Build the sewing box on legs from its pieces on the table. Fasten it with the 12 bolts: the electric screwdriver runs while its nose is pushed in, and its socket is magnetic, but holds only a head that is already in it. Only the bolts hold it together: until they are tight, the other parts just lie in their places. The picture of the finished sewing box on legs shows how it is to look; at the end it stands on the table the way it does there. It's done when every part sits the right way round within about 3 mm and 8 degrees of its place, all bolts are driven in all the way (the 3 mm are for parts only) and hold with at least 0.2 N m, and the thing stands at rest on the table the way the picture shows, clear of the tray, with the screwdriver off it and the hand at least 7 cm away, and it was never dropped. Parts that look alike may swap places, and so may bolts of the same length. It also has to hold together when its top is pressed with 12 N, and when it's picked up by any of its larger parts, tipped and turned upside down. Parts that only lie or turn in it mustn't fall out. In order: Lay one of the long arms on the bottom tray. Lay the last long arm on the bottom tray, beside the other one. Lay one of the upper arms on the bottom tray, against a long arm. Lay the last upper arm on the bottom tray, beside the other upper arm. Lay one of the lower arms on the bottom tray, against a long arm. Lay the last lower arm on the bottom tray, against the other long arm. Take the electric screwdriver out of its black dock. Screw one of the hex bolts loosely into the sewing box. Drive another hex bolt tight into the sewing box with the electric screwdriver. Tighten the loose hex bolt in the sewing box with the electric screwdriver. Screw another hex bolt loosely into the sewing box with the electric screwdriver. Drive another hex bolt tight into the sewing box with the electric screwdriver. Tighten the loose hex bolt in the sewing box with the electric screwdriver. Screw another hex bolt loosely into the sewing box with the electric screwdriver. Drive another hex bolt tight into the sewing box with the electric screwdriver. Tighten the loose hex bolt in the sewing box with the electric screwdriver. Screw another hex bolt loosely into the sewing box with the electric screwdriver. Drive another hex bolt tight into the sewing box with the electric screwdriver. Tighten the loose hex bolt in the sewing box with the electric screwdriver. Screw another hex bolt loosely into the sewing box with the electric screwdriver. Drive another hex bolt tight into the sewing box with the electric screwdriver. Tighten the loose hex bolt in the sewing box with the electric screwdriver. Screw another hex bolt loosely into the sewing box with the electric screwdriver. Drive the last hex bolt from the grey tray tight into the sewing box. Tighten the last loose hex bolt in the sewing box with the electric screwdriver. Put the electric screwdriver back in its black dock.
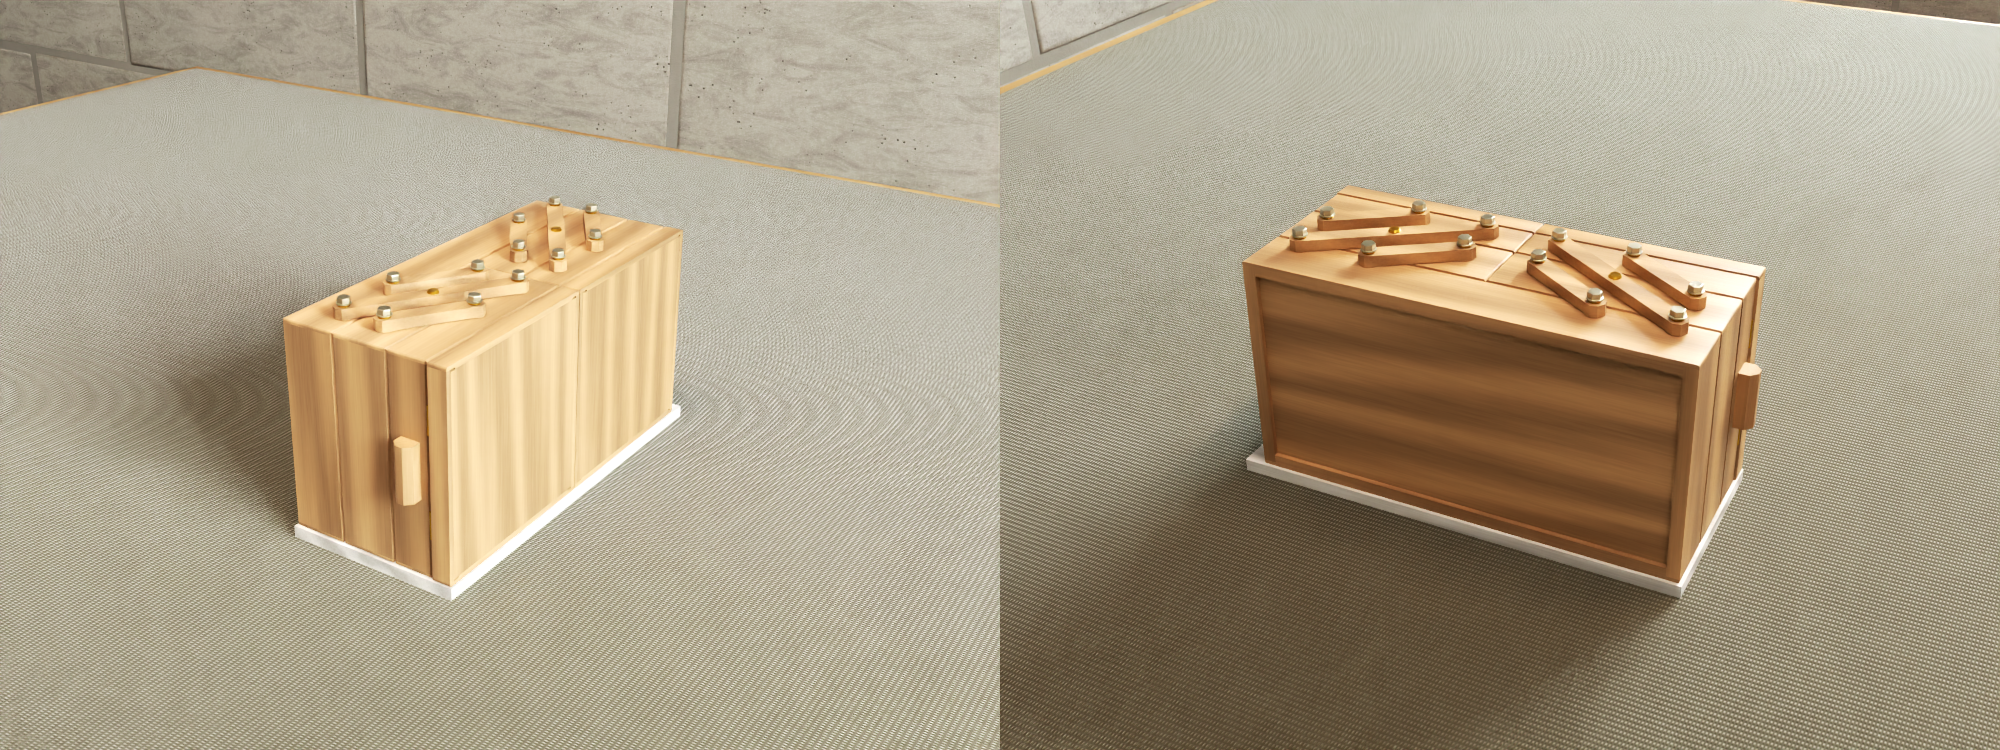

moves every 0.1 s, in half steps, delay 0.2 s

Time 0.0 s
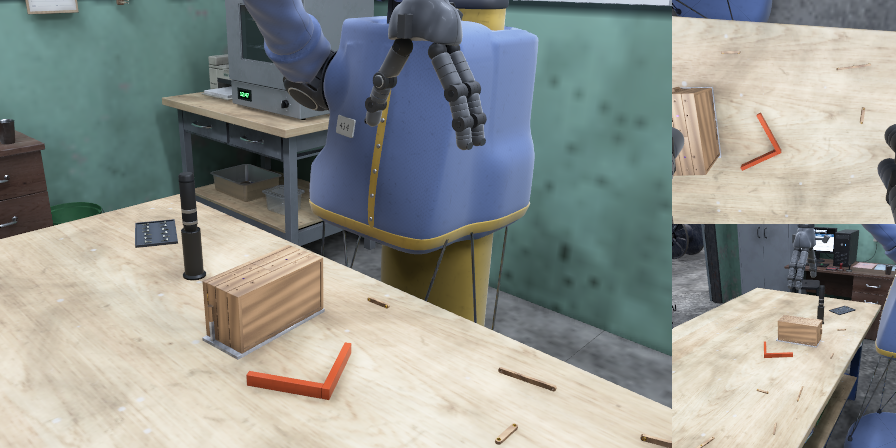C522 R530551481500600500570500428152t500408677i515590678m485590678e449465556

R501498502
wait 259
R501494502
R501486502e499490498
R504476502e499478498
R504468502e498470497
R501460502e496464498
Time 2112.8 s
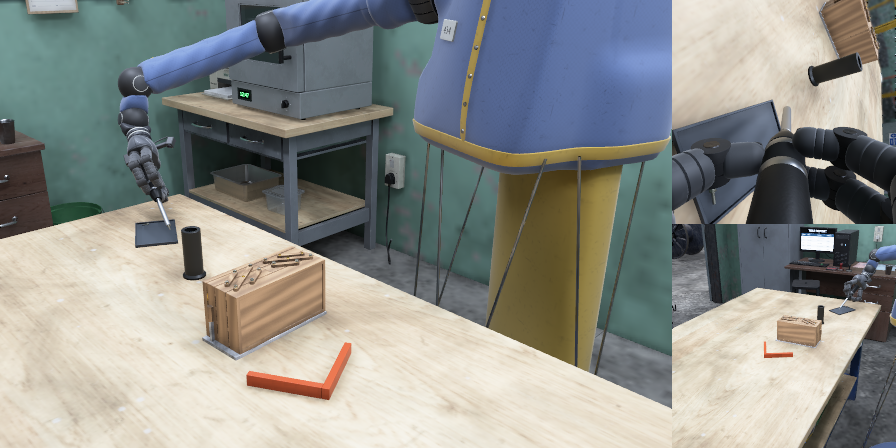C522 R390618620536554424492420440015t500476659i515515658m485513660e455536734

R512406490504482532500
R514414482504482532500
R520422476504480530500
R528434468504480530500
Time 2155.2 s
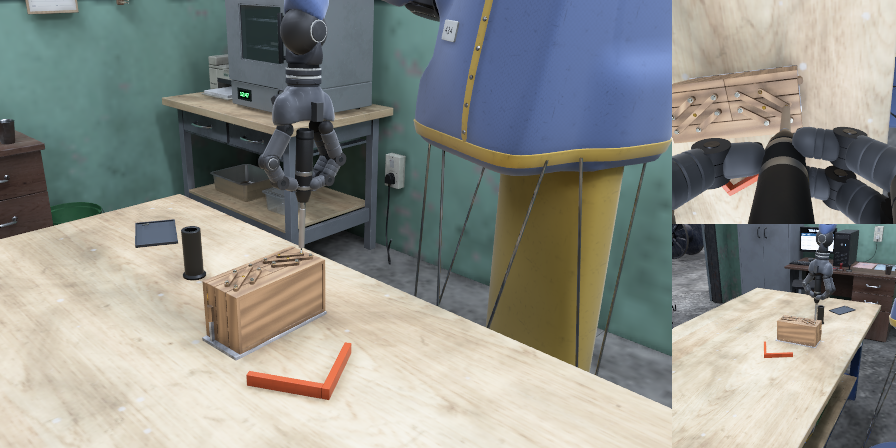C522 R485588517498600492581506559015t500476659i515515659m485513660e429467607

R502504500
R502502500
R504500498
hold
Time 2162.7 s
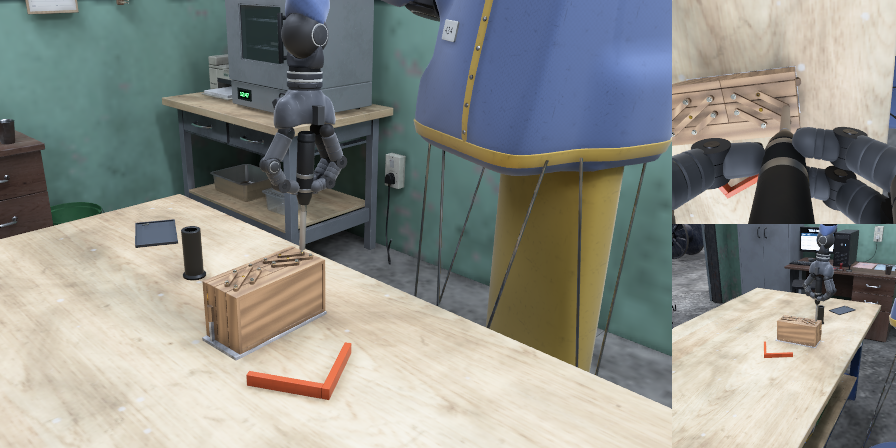C522 R485589518498600492581506559015t500476659i515515658m485513660e428468607

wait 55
R502502498
R502504498
R502506500
Ri500492496
R502504500
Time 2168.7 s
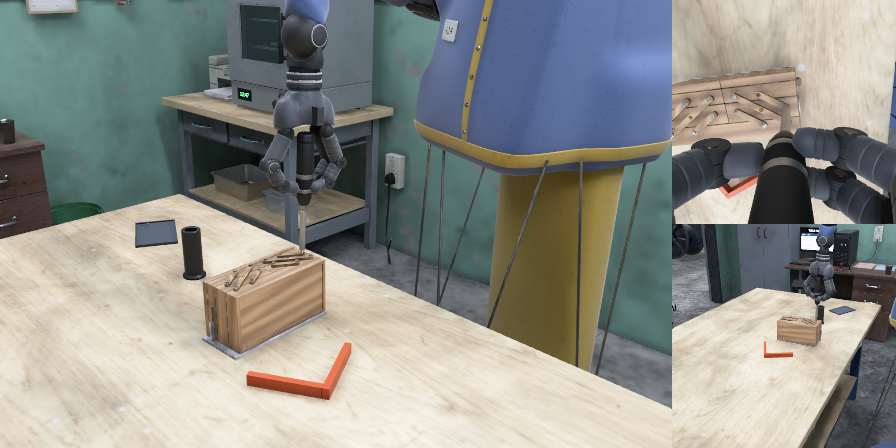C522 R485590518498600492581506559015t500476659i515515658m485513659e428469607

hold
hold
R502504498m500490495
hold
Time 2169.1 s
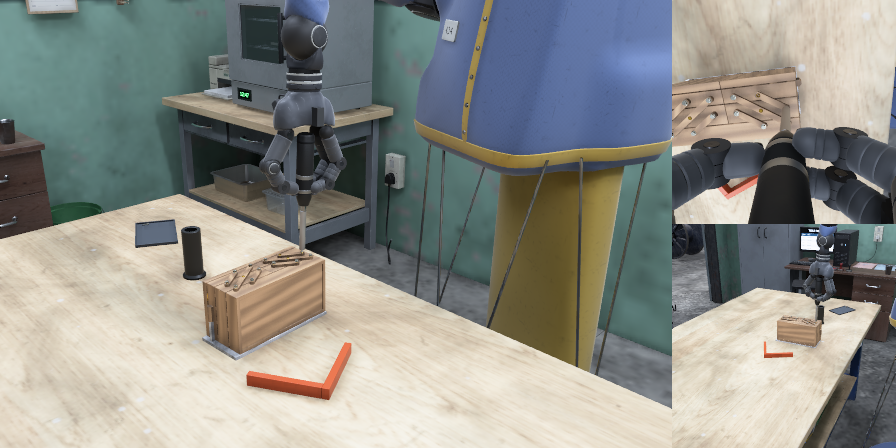C522 R485590518498600492581506559015t500476659i515515658m485513659e428469607

hold
hold
R504504500
hold
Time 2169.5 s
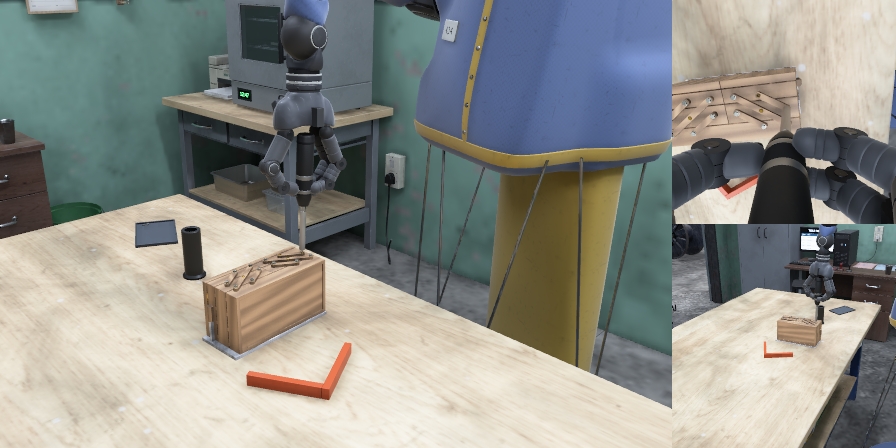C522 R485590518498600492580506559015t500476659i515515658m485513659e428469607

hold
hold
hold
hold
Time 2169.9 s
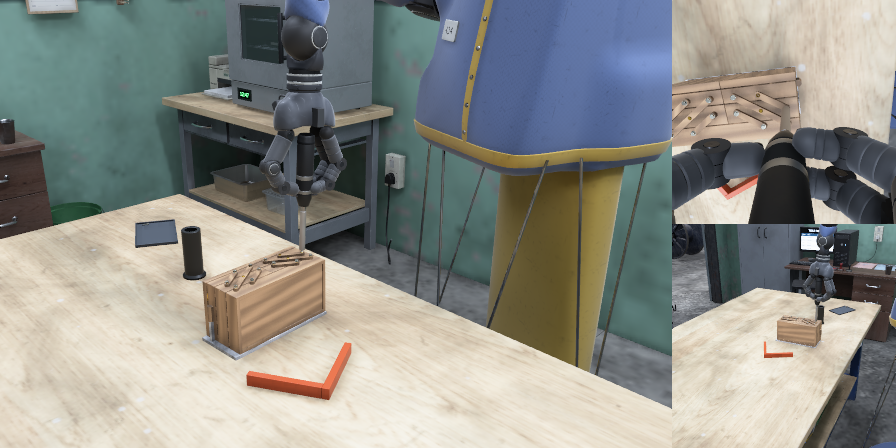C522 R485590518498600492580506559015t500476659i515515658m485513659e428469607

hold
hold
hold
hold
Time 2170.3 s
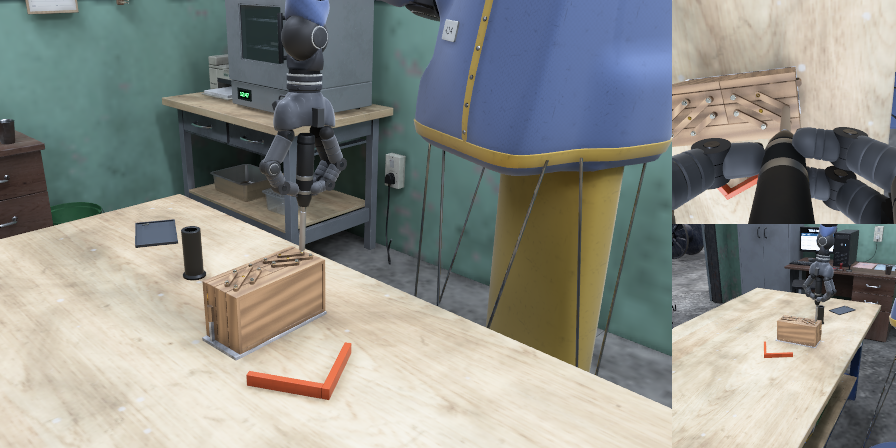C522 R485590518498600492580506559015t500476659i515515658m485513659e428469607

hold
hold
hold
hold
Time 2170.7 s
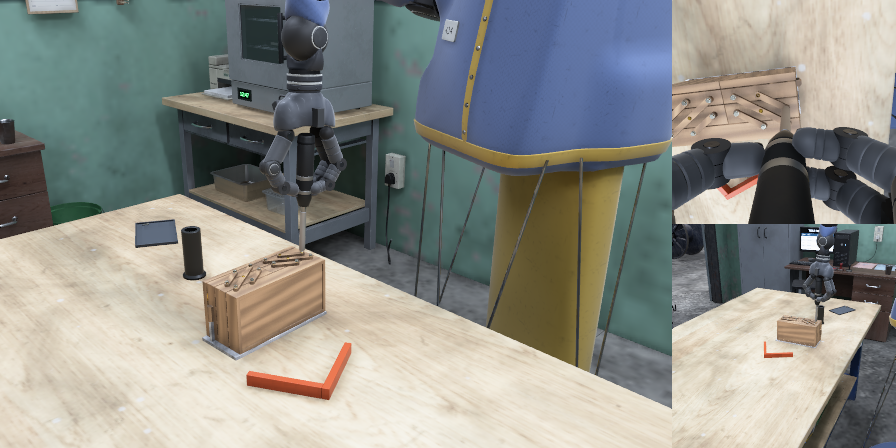C522 R485590518498600492580506559015t500476659i515515658m485513659e428469607

hold
hold
hold
hold
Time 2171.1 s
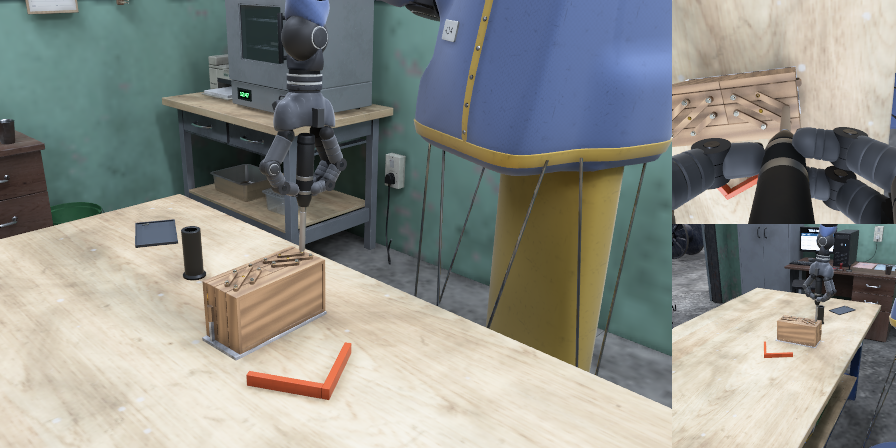C522 R485591518498600492580506559015t500476659i515515658m485513659e428469607

hold
hold
hold
hold
hold
Ri500492497
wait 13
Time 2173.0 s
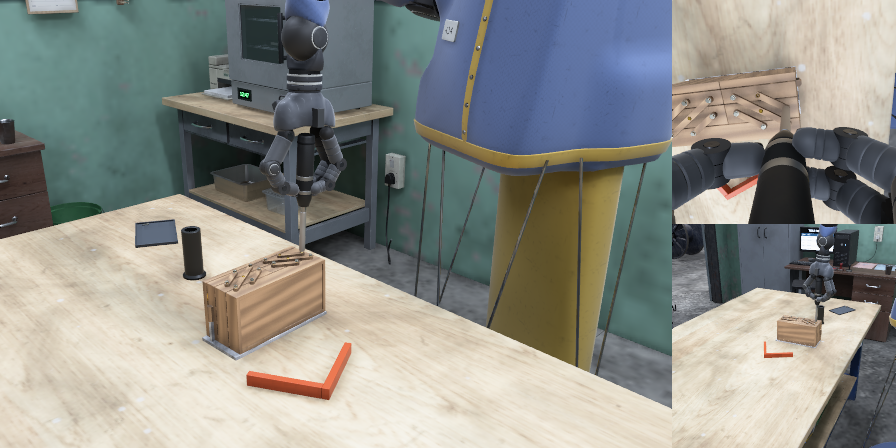C522 R485591518498600492581506559015t500476659i515515658m485513659e428469607

hold
hold
hold
hold
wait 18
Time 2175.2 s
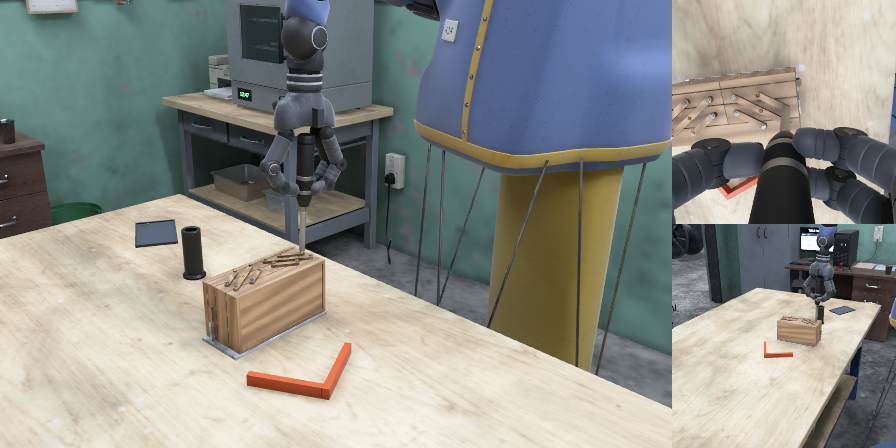C522 R485591518498600492581506559015t500476659i515515658m485513659e428469607

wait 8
R502500498
R500498498502500500500
R494496496504500494500
R488498490508502486500
R478500486514502478500
R472502480518500470500
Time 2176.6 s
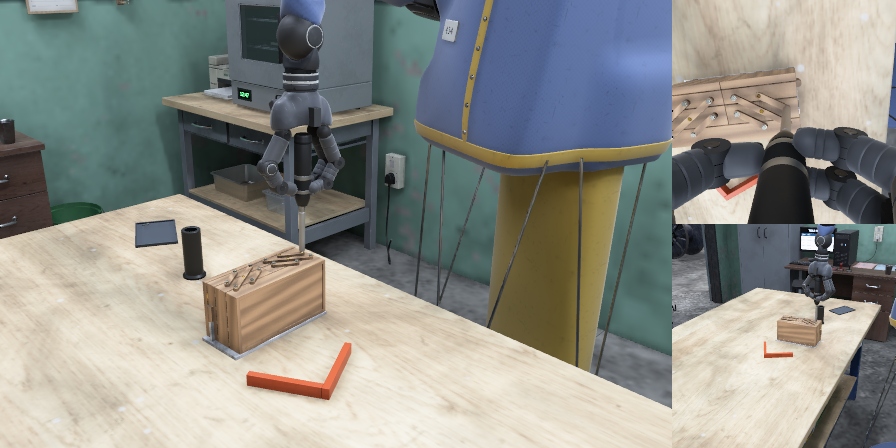C522 R484590517503600496581500559015t500476659i515515658m485514659e428470608

R470506480518500468500
R472508480518500470500e502512480
R478508484514500476500e510494472
R484504486510502482500e510490474
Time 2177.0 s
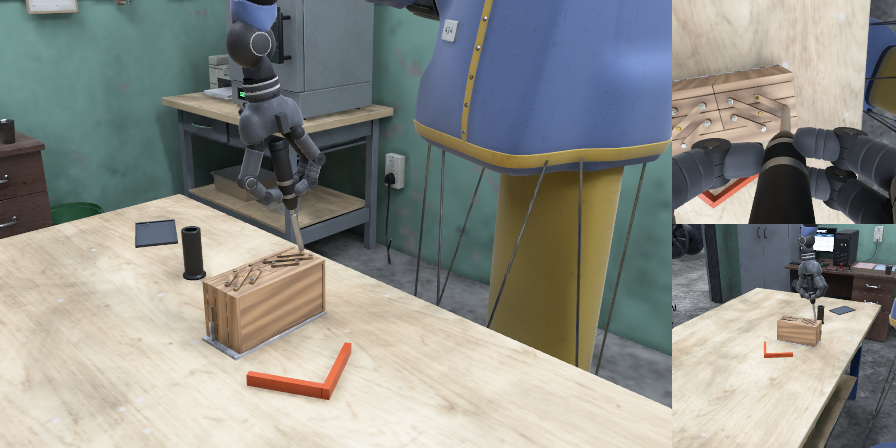C522 R477591513528595511577471557015t500476659i515515658m485514659e427475605

R492496492506502488500
R500488496
R508478498498500502500
R518468498496500508500
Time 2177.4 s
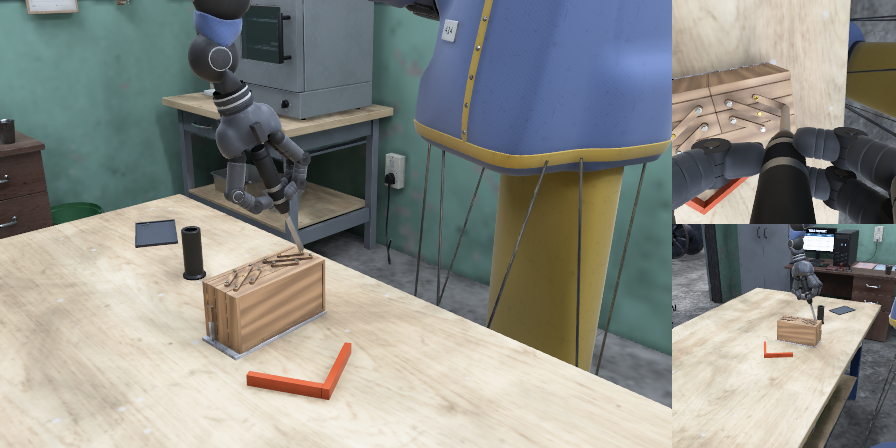C522 R475591512535593514575463555015t500476659i515515658m485514660e429473602

R518474498496500508500
hold
hold
hold
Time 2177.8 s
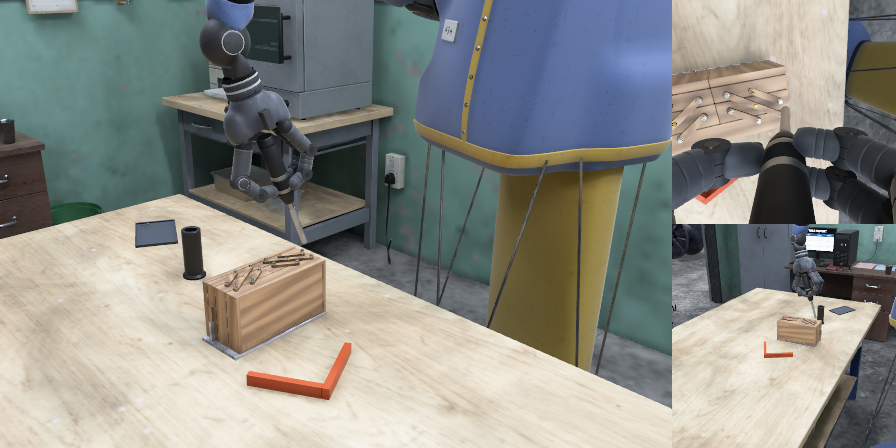C522 R478587512531594512577468556015t500476659i515515659m485514660e429470603

R502496500
R504496500
hold
hold
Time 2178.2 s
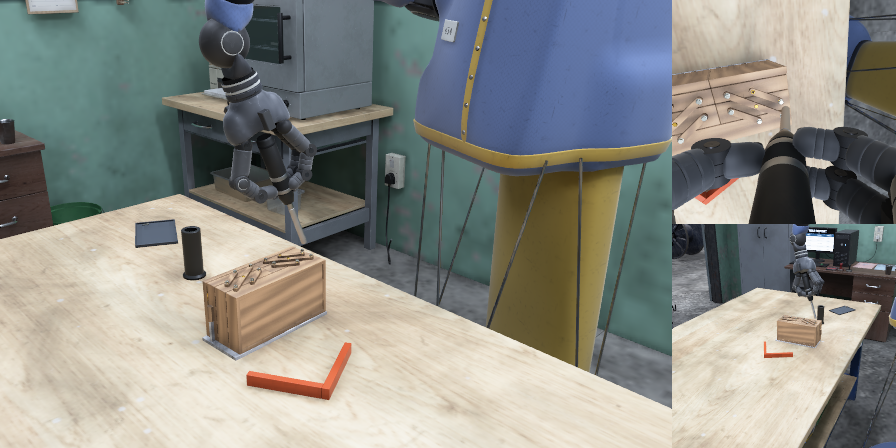C522 R477587512531594512577468555015t500476659i515515659m485514660e429470603

hold
hold
hold
hold
hold
hold
hold
hold
hold
hold
hold
hold
hold
hold
hold
hold
hold
hold
Ri500491495
hold
hold
hold
hold
hold
hold
hold
hold
hold
hold
hold
hold
hold
hold
hold
Rm500489494
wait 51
R504490500500502502500
R504476502502510504500
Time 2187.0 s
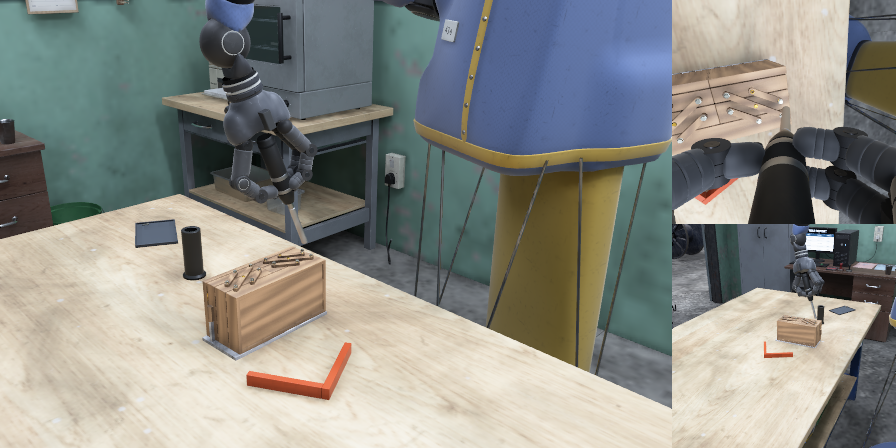C522 R477587512531594512577468555015t500476659i515515659m485514660e429470603

R500464506504520506500e502480516
R488466520506528508500
R476474534508532510500
R465482544508534510500e497476548
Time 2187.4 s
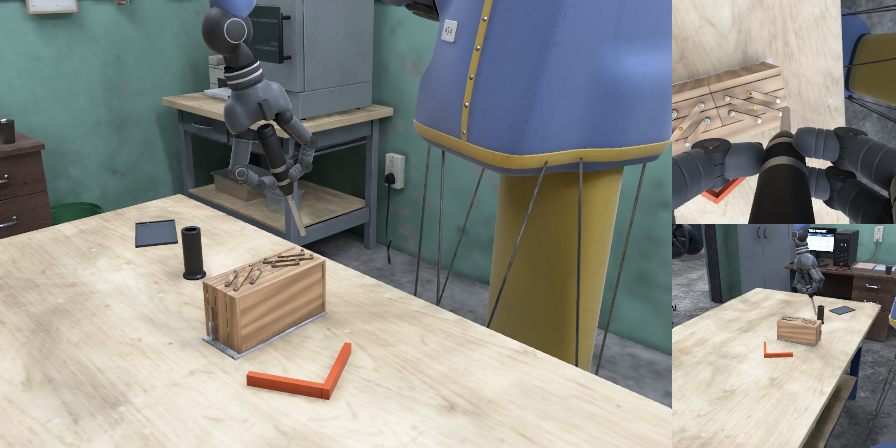C522 R476582514529595510585470544015t500476659i515515658m485514660e429467607

R461488545508536510500e503458548
R461490547508536510500
R459492549508534510500e493490554
R459496551508534508500
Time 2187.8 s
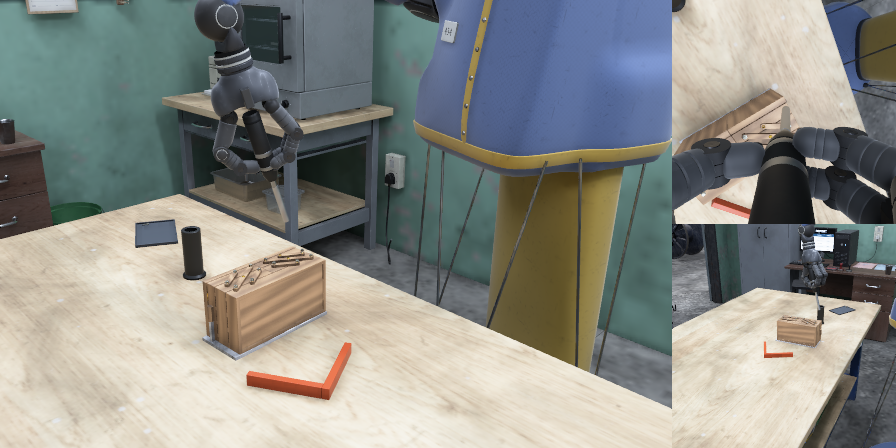C522 R468579524524597509595475518015t500476659i515515658m485514660e428461619

R457494551508536508500
R457496551508536510500e495498554
R457496549506534510500e501486550
R459494549506534510500e509466546
